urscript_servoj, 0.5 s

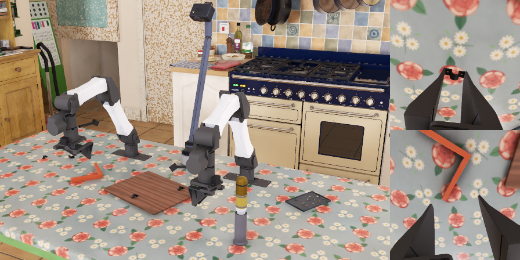R joints 1 30 68 87 90 0, 398 -294 880, -9 -1 -100, -2 100 -1, 75. L joints -2 25 85 67 91 81, 447 273 828, 4 3 -100, -99 13 -3, 32. Camera 1764 1012 1600, -83 -47 -32, -49 87 -1
servoj([0.0201, 0.5246, 1.1823, 1.5206, 1.5768, -0.0019]) # right
rq_move(0) # right
servoj([-0.0306, 0.4423, 1.4881, 1.1740, 1.5960, 1.4133]) # left
rq_move(147) # left

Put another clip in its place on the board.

servoj([0.2110, 0.5695, 1.2926, 1.2478, 1.5960, 1.5811]) # left
rq_move(154) # left
